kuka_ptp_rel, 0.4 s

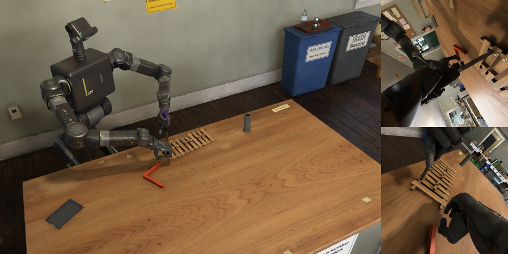R joints 75 22 -91 71 92 -43 -26, 546 -9 803, 0 0 -100, 37 93 0, 3, tips 18 34 106, 18 60 108, 6 43 75, -10 40 66, -21 39 59. L joints 38 51 -53 115 -131 20 107, 519 108 921, 94 -17 -29, 19 98 7, 0, tips 64 -97 79, 21 -29 73, 5 -27 62, -12 -25 57, -29 -45 74. Torso joints 281. Base. Camera 1502 -984 2001, -50 63 -59, 81 59 -5

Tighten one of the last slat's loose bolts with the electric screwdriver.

R: PTP_REL {A1 0.04, A2 0.04, A3 -0.02, A4 0.10, A5 -0.05, A6 0.01, A7 0.09}
L: PTP_REL {A1 -0.02, A2 0.02, A3 0.05, A4 0.07, A5 -0.05, A6 0.04, A7 0.05}
